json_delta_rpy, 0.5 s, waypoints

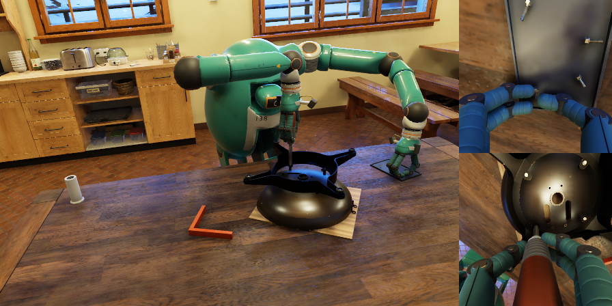R 404 -77 209, 1 0 -100, 56 -83 0, 18, tips 0 -19 146, 12 16 146, -12 17 146. L 526 310 4, 4 -16 -99, 12 98 -15, 4, tips 0 11 128, 12 -10 130, -12 -10 129. Base. Camera 1248 -638 614, -85 34 -41, 41 91 -8

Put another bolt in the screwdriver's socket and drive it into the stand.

{"right": {"position": {"x": 0.1, "y": 0.0, "z": -4.2}, "rotation": {"roll": 0.6, "pitch": -0.1, "yaw": -0.6}, "grip": 0.03, "thumb": {"thumb_x": 0.0, "thumb_y": 21.0, "thumb_z": -9.0}, "index": {"index_x": 0.0, "index_y": -11.9, "index_z": -4.9}, "middle": {"middle_x": 0.0, "middle_y": -19.1, "middle_z": -8.0}}, "left": {"position": {"x": 0.8, "y": -0.2, "z": -2.6}, "grip": 0.00, "thumb": {"thumb_x": 0.0, "thumb_y": -4.7, "thumb_z": -1.3}, "index": {"index_x": 0.0, "index_y": 3.0, "index_z": -0.7}, "middle": {"middle_x": 0.0, "middle_y": 4.4, "middle_z": -0.8}}, "base": {"forward": -0.5, "left": 0.2, "turn_left": 0.0}}
